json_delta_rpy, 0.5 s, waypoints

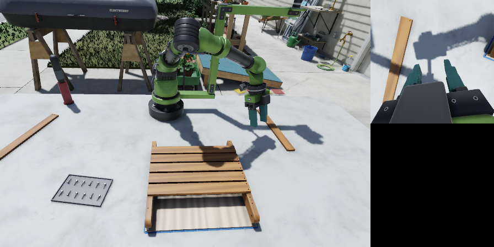R 197 377 82, 28 21 -94, 52 -85 -4, 50. Camera 838 10 551, -80 8 -60, 7 100 5

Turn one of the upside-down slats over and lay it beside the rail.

{"arm": {"position": {"x": -177.2, "y": 96.7, "z": -36.4}, "rotation": {"roll": 3.0, "pitch": -8.5, "yaw": -26.3}}}
